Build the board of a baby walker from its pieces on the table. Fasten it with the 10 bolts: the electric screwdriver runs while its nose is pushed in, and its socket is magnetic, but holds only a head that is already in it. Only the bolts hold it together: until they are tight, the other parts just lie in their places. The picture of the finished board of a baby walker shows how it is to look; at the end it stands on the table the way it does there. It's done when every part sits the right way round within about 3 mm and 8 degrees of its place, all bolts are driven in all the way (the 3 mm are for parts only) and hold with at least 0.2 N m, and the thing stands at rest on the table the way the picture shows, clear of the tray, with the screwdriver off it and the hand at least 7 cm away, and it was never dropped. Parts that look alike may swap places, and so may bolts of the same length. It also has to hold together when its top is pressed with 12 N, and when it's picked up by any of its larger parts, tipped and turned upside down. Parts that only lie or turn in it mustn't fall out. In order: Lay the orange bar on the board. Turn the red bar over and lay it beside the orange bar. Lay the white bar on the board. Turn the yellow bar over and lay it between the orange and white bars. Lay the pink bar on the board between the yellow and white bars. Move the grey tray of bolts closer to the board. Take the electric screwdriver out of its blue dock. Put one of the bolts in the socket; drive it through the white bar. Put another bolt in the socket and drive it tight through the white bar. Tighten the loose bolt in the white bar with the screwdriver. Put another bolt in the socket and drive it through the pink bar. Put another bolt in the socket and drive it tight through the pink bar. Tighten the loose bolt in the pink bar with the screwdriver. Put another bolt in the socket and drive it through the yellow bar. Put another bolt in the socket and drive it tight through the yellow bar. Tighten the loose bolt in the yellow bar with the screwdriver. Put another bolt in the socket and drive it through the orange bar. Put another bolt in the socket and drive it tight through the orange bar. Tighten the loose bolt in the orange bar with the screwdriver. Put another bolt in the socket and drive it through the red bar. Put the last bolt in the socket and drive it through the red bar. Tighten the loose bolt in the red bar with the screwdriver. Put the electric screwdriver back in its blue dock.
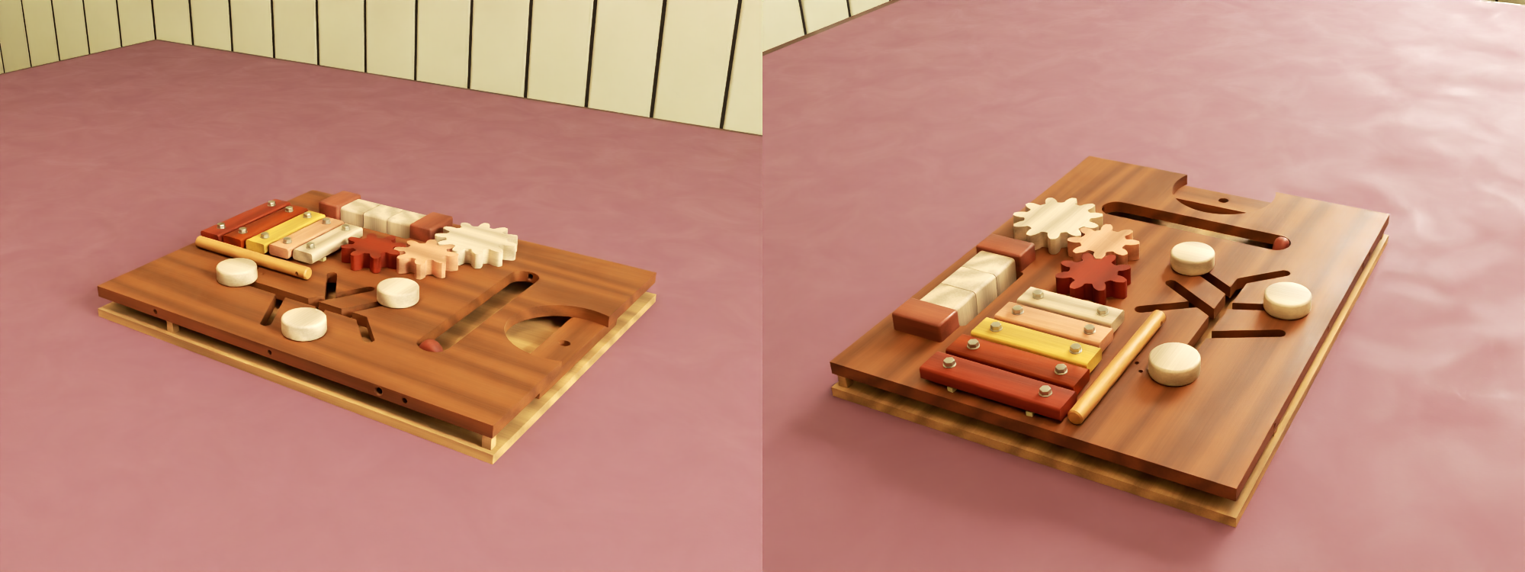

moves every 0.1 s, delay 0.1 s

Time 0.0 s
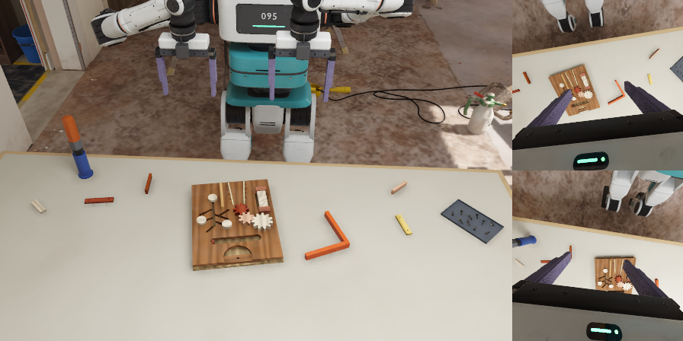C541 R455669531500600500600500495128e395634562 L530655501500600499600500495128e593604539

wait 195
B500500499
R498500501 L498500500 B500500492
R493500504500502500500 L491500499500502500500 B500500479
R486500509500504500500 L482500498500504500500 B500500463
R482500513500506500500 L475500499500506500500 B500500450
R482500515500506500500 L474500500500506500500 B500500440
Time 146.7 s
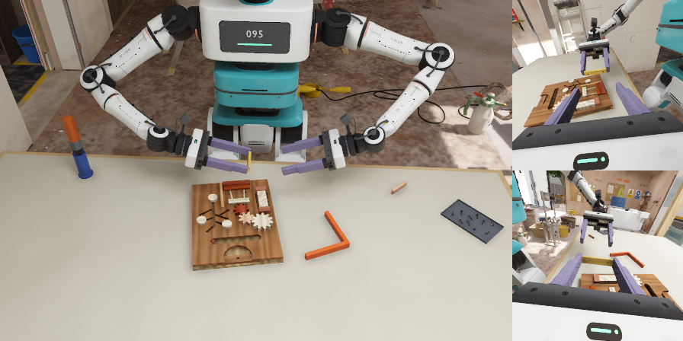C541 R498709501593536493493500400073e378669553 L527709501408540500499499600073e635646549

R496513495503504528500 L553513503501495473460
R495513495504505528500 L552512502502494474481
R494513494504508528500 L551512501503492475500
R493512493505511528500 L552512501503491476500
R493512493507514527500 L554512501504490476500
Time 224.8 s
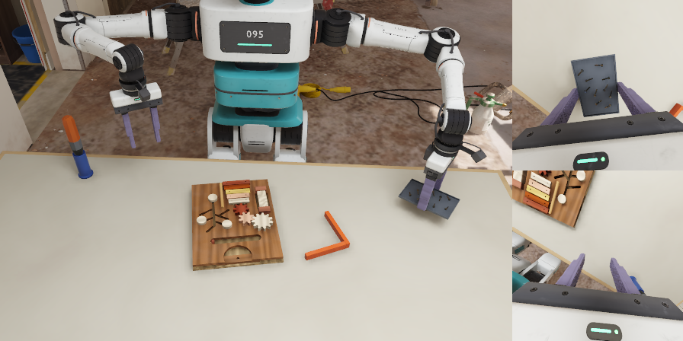C541 R417695509500600500409500458062e366634569 L625726482500600499442500419096e638642555

R452480513500495500500 L457497510501493500500
R452480513501495501500 L456496510501493501500
R452480513501495501500 L456496510500493501500
R452481513500494501500e500509521 L457497511500493500500e497499490
R452482511500494501500 L457499511500493500500
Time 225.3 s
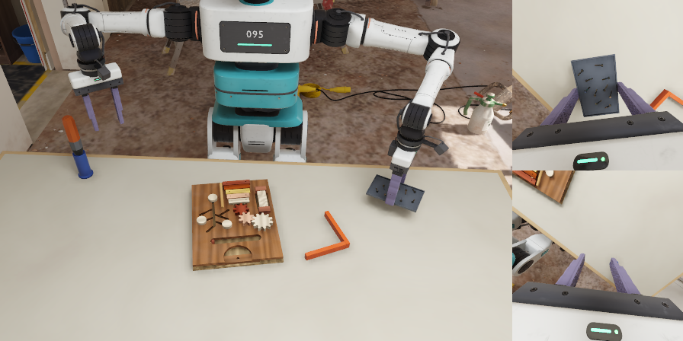C541 R391684516500600500414500450062e365638586 L601726487500600500454500411096e637642551

R452485510500495501500 L459502510500493501500
R452488510500495501500 L460508510500493501500
R459494509501495501500 L464513509500493500500
R467501507501496501500 L469516508501494500500
R481503503 L481511505
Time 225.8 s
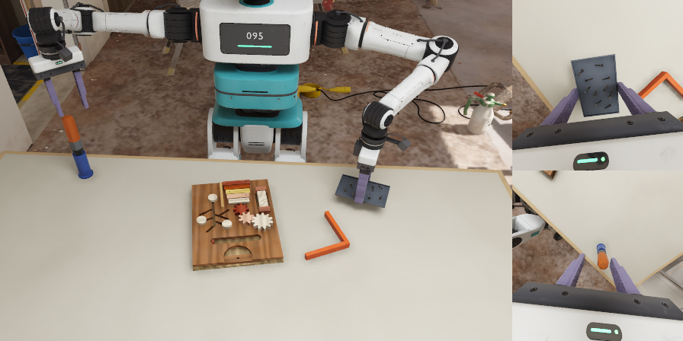C541 R367678522501600500419501441062e366640592 L580732493500600499466500406096e632646541

R493501501 L493502502500499501500
R499500500
hold
hold
hold
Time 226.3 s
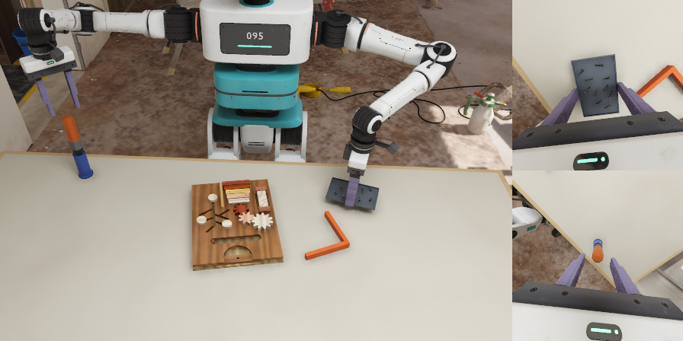C541 R364679522500600500420500441062e366640592 L577734494499600500468500405096e632647541

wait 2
R499501500 L499500500
R497504501 L496508501500499499500
R496505501 L494514502500498499500
R497503501 L495512502
L499507501
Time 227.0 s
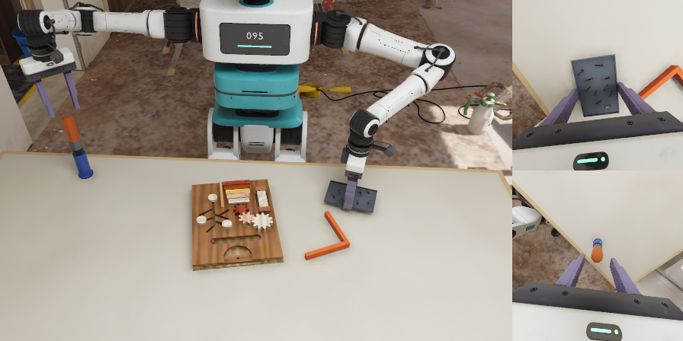C541 R363680522500600500420500441062e366640593 L575739494500600500470500405096e631649538

L500503501
L499501500
L498499500
L499502500499500501516
hold
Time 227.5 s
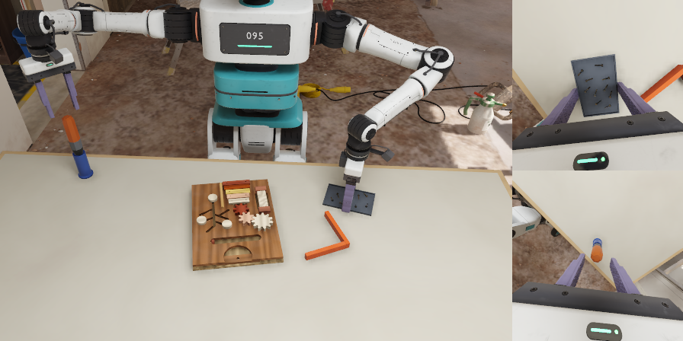C541 R363680522500600500420500441062e366640593 L575741494500600500470500405096e630649538

hold
L500502501500500500500
hold
hold
L500499500
L500496500
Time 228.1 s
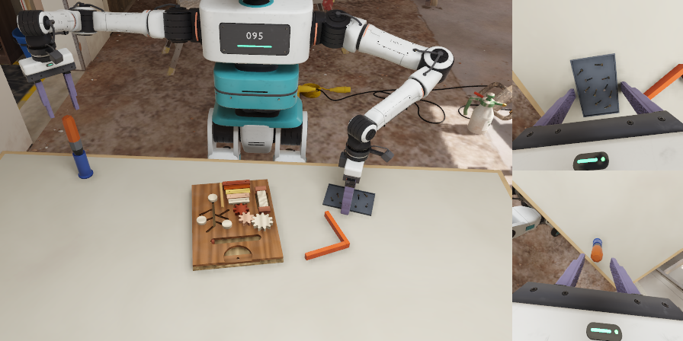C541 R363681522500600500420500441062e366640593 L575742494500600500469500405112e630650538

L500493499500501500500
L500489500500504500500
L500487501500510500500
L499488501500520500500
L498491500500529500460
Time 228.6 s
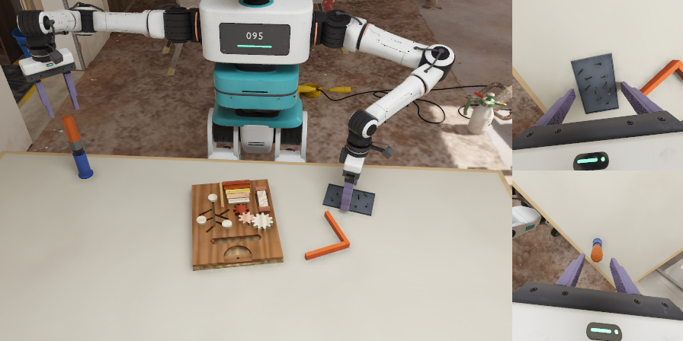C541 R363680522500600500420500441062e366640593 L575737495500600500459500409112e631648539

L498494500500537500460
L498496500500543500460e499495497
L497496500500544500500
L497496499500544500460
L497497500500545500460
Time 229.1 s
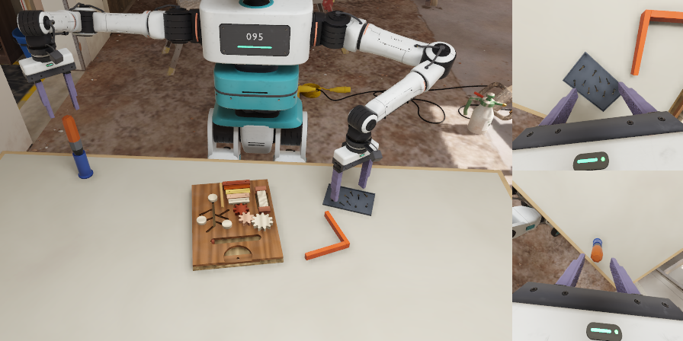C541 R362681522500600500420500441062e366641593 L573734494500600500408500461078e631646538

L498497500500545500460
L498496500500544500460
L497496500500544500460
L497498500500545500460e498495497
Re500498501 L497499500500545500477
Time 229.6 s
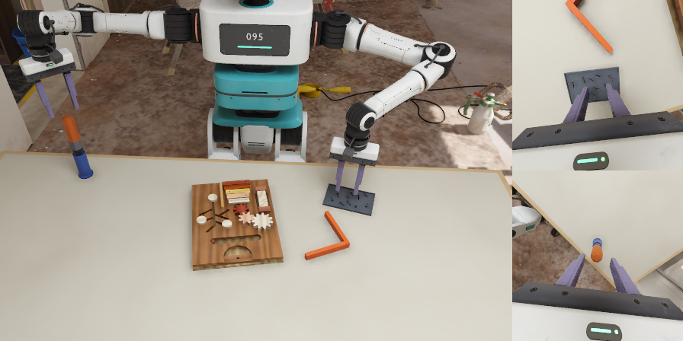C541 R363680522500600500420500441062e366640593 L571732494500600500410500544032e630645537

L497499501500544500500
L496499501500544500500e498498496
L496499499500545500500
L496501499500545500500
L497501499500544500500
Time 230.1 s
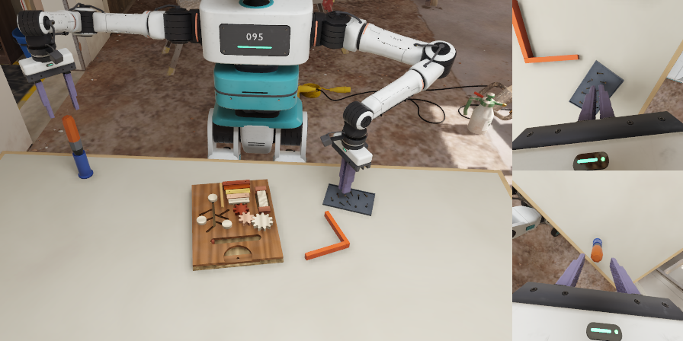C541 R362681522500600500420500441062e366641593 L569732494500600499474501596008e629645535

L498502500500544500500
L498503500500545500500e498497496
Re500497502 L497503500500545500500
L496502500500545500500e497499496
L497503500500544500500
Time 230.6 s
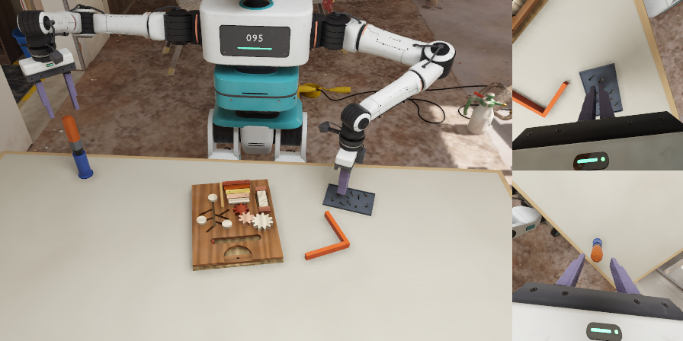C541 R363680522500600500420500441062e366640593 L567732494500600499555501584008e628643533

L498505500500543500500
L497504499500540500500
L498506501500533499500
L499507501500524500500
L500506500500514500500
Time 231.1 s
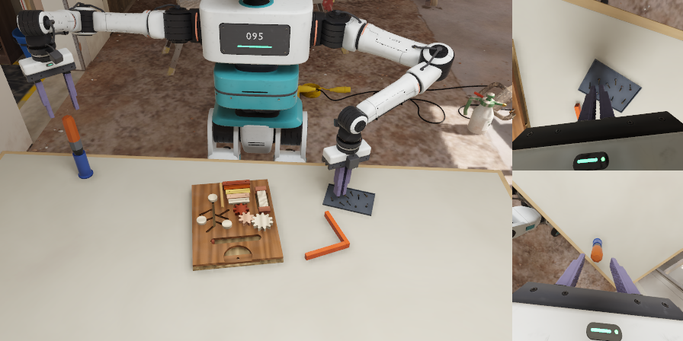C541 R363680522500600500420500441062e366640593 L566735495500600499596500527008e627645532

L500504500500506500500
L500502500
L500501500
hold
hold
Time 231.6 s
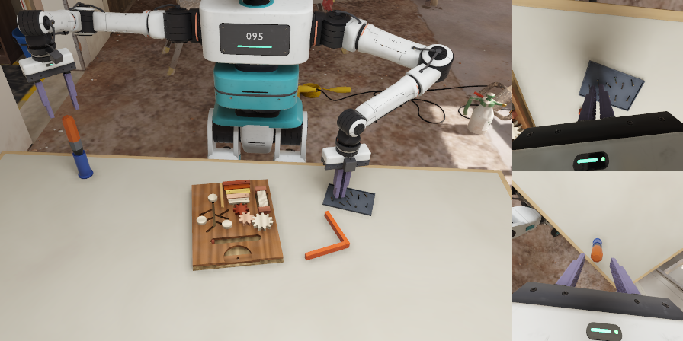C541 R363680522500600500420500441062e366640593 L566737495500600500598500518008e627645532

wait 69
R500501500
R501504501
R501510502500501500500
R501517502500502500500
R500524501
R500530500500501500500
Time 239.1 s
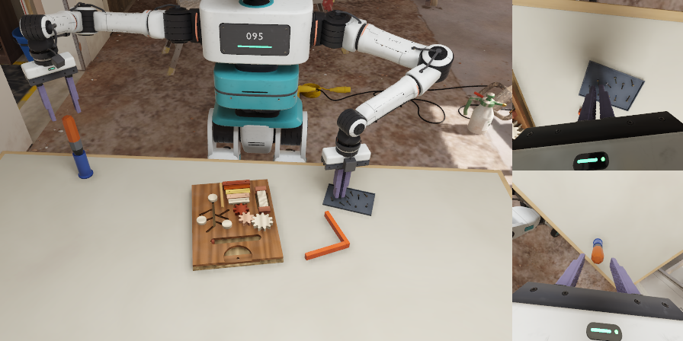C541 R363686523500600500419500442062e366641596 L566737495500600500598500518008e627645532

R499533499
R498535499
R499533499
R500529500
R501522500499500500483
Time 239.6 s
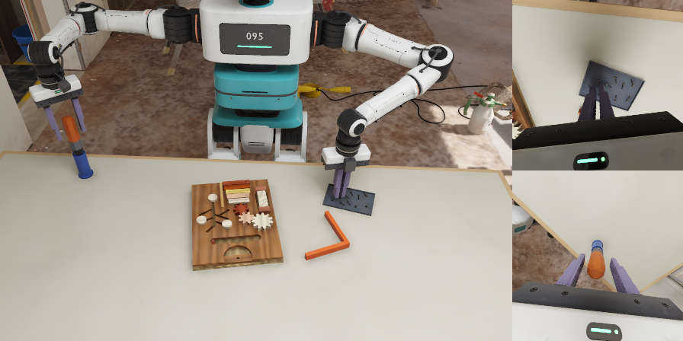C541 R362704523500600501418500442062e367641598 L566737495500600500598500518008e627645532

R501515500
R501509501
R500505501
R500502501
hold
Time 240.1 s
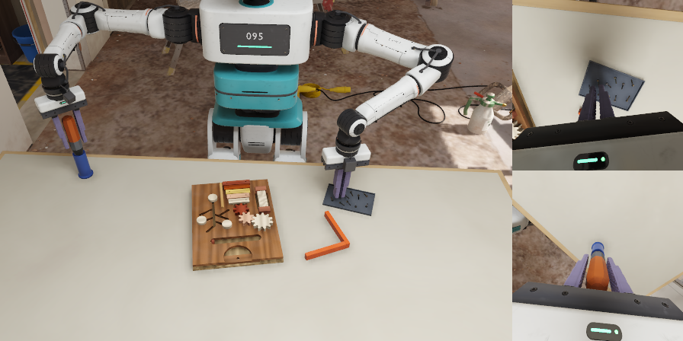C541 R363711523500600500418500442045e367640599 L566737495500600500598500518008e627645532

R500500500500500500460
R500500499500500500460
R501500500500500500490
R501500500500500500490
R501500500500500500490
hold
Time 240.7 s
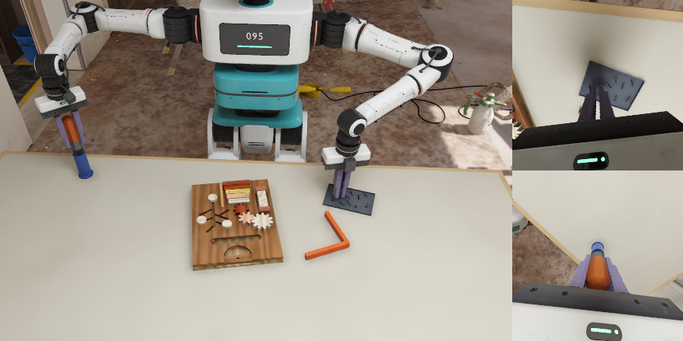C541 R363711523499600500418500443033e367640599 L566737495500600500598500518008e627645532

hold
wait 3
R501498500
R501494499
R501487499
R500478499
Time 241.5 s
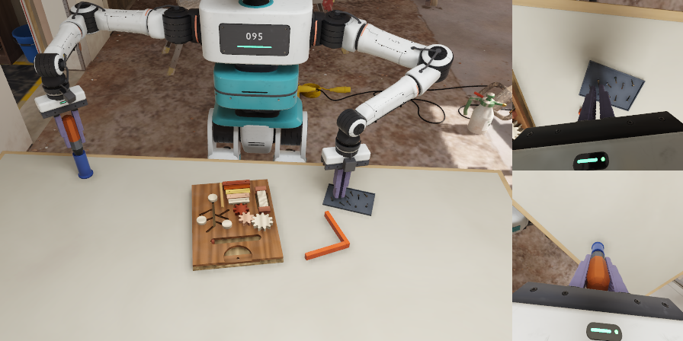C541 R363708523500600500418500442033e367640599 L566737495500600500598500518008e627645532

R499471500e500503498
R499468500 Le499497499
R501468500e499501495
R502469500500499500500 Le500498499
R507471500500494500500
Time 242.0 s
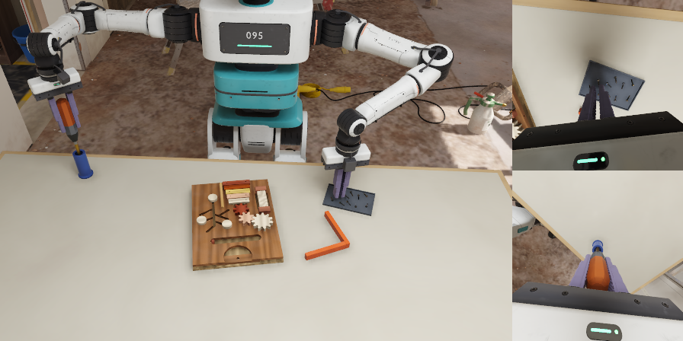C541 R363693523500600500419500442033e366641597 L566737495500600500598500518008e627645532

R515474499500487500500
R526481497500479500500
R536487494500470500500
R543493492501464500500
R549498491501461500500
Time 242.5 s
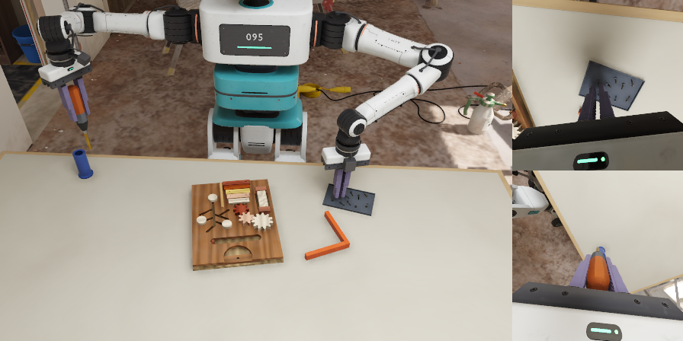C541 R379683521499600500453500412034e365640591 L566737495500600500598500518008e627644532

R551500491500460500500
R551498492500460499500
R550497492500461499500e500490472
R550499491500461499500 Le500500500
R552500490500460499500e504489462
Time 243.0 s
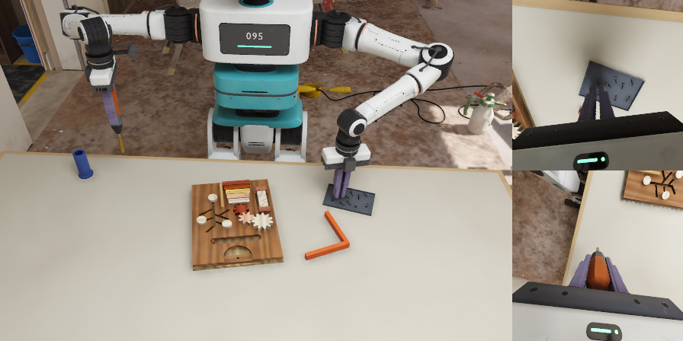C541 R407683517499600500526500404034e365636576 L566737495500600500598500518008e627644531

R553499490500460499500 Le501502501
R553498491500460499500e511486456
R550499491500460500500 Le501504501
R546497491500462499500e517485458
R542500493501466499500 Le500503501
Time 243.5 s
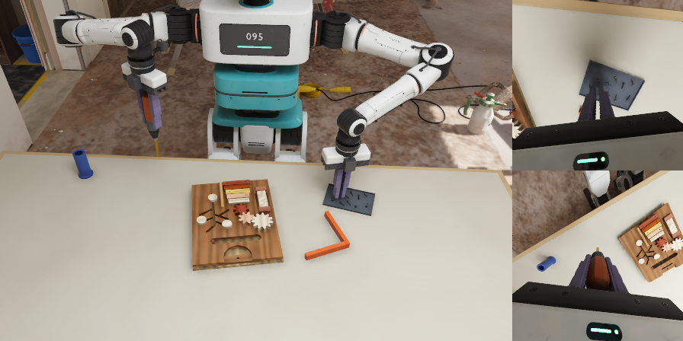C541 R434684512499600500586501448034e372631551 L566737495500600500598500518008e627644531

R534499494499473499500
R523501497499482500500
R513499498500490499500
R505499499500496499500
hold
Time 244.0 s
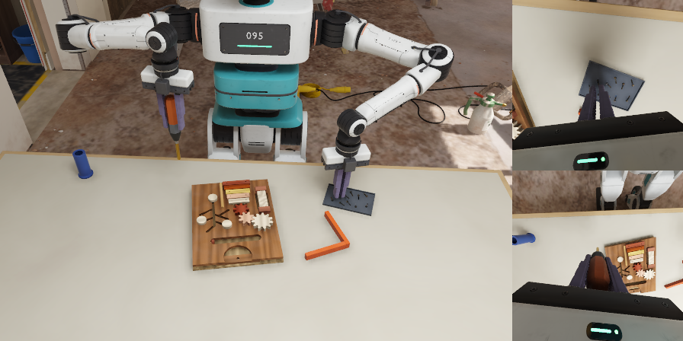C541 R445684511500600500597500477033e378629541 L566737495500600500598500518008e627644532

hold
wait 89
L500501500
L501502501
L501504502
L501506503
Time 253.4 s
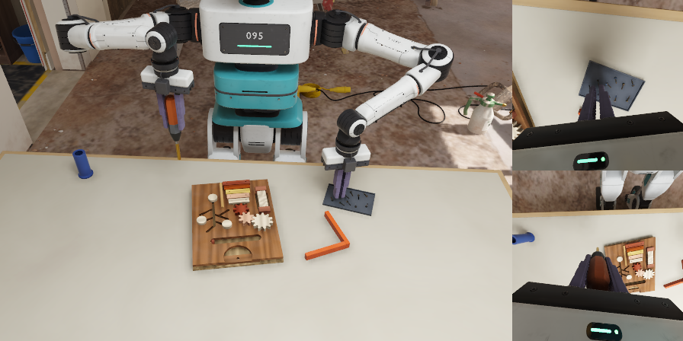C541 R445684510501600500597499477033e378629541 L566738495500600500598500518008e627645532

L501507503
L501506502
L501505501500499500500
L501504500
L501504500
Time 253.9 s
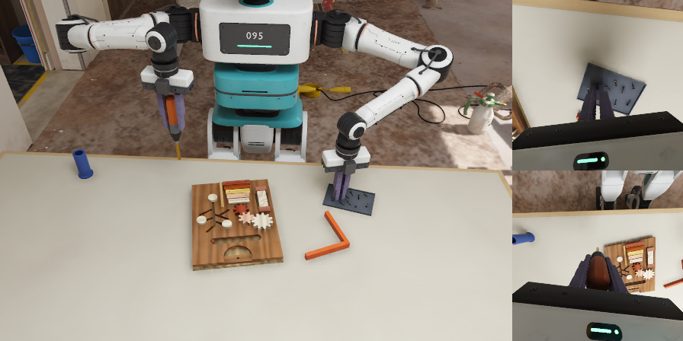C541 R445684510501600500597499477033e378629541 L567741496500600500598500519008e627646532

L500503500
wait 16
L500503501500500500497
hold
hold
hold
hold
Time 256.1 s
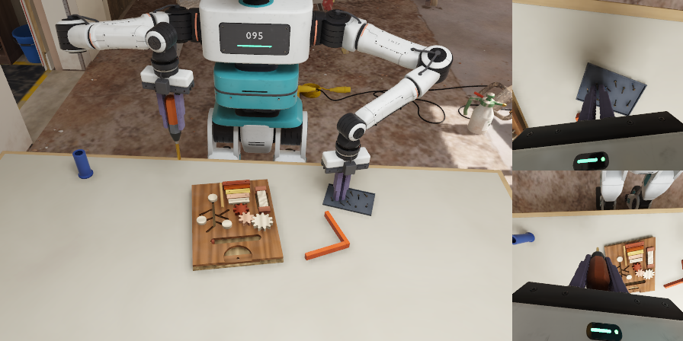C541 R444684511501600500597499477033e378629541 L567741496500600500598500519002e627646532

hold
hold
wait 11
R501499500 L500502501
R506499499 L500500501
R513498498 L499497501501500500500
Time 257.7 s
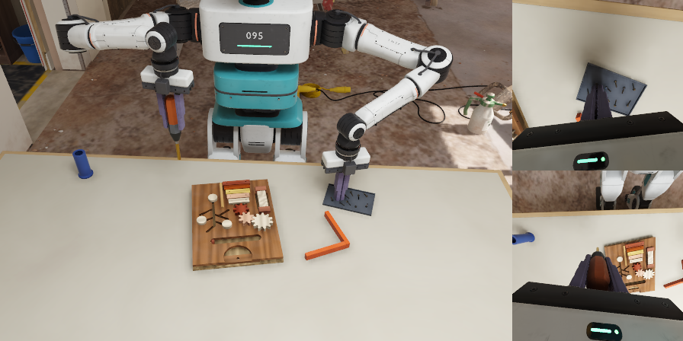C541 R445684510501600500597499477033e378629540 L567741496500600500598500519003e627646532

R524496496e517491479 L496492501504498501500
R534496494 L494487502508495502500
R542497492 L489485503513490504500
R546498491 L483485504519487506500
R548497492e540490469 L479486504523485509500
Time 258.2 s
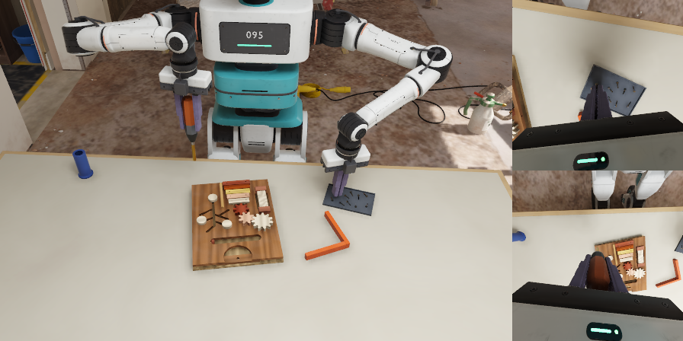C541 R462683507500600500597500477033e393625525 L563735497495599515595500530003e624645527

R548495493 L477487504524483511500
R548494491 L476488504524482513500
R547496489 L475489503524482514500
R547497489 L474490501523483516500
R548498490 L473490499521483517500
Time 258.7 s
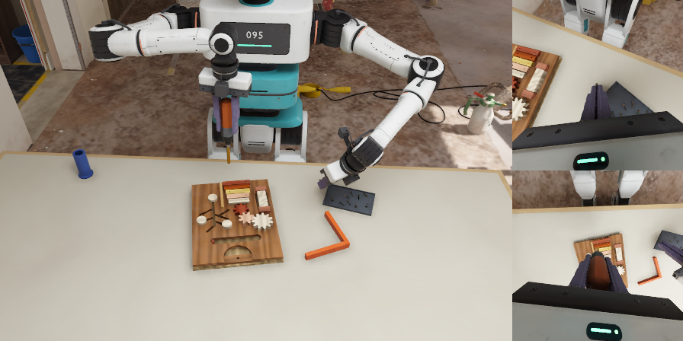C541 R488681502500600500597500477033e417621511 L549728499463578550581500559003e617652521

R549497491e548494490 L473491498520482519500
R549496491 L472492497519482520500e494524502
R549495490 L473493496517482521500
R547496491 L474492494515482522500
R541500493 L478493495513484521500
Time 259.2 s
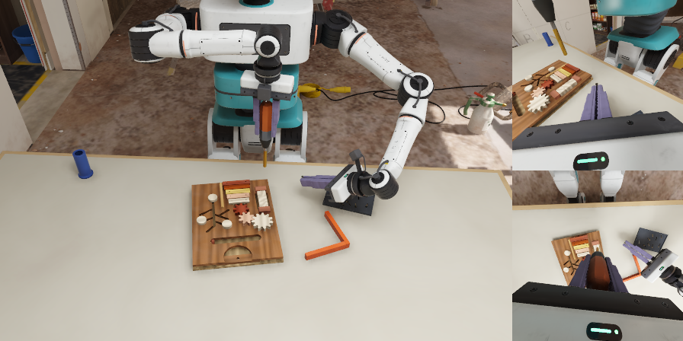C541 R515680497500600500597500477033e444619508 L535723497424537553557500582003e613666523

R533502494 L481492495511486518500
R521503496 L485494496507490513500
R511503497 L490497498504494509500
R504502499 L495499499502497504500
R501500499
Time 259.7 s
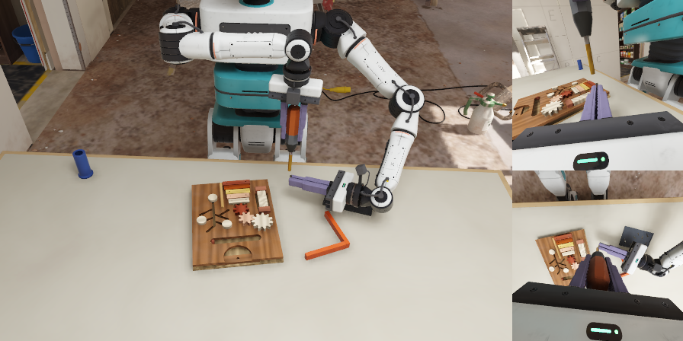C541 R528682494500600500597500477033e454620508 L527721495409508540540499592003e611674526

hold
L500500501500500500500
hold
hold
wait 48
R500501501
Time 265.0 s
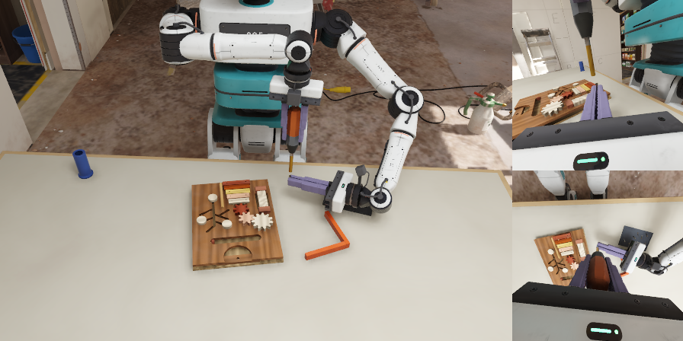C541 R528682494500600500597499477033e454620508 L527720495408507540540499592003e612674526

R500504503
R500507503
R499509502
R499509501
R500506501
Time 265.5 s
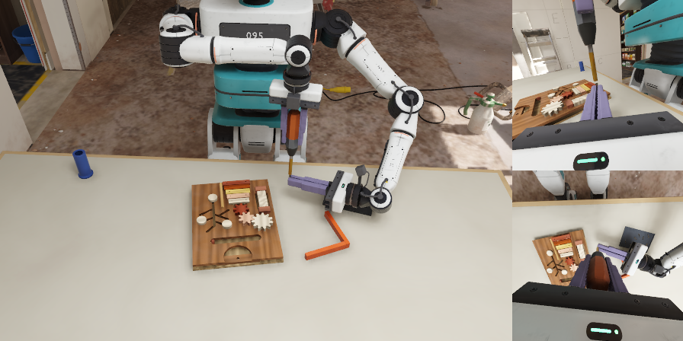C541 R528687495500600500597499477033e454622508 L527720495408507540540499592003e612674526

R500504501
R500504501
R500505500 L500498500
R499505500
R499505500
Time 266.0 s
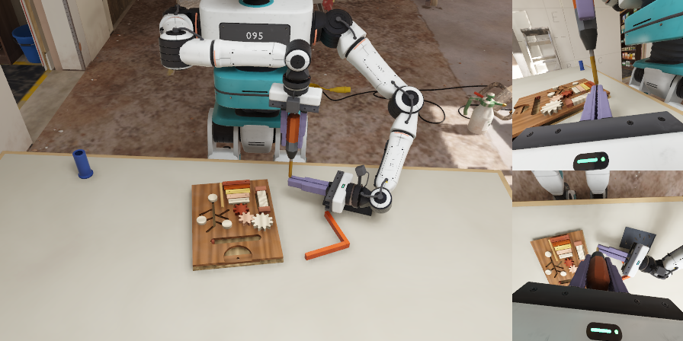C541 R528689495501600500597499477033e454623507 L527721495409508540540499592003e612674526

hold
R499504500
L500498500500500501496
R500502500500500501500 L500498500
R500500500
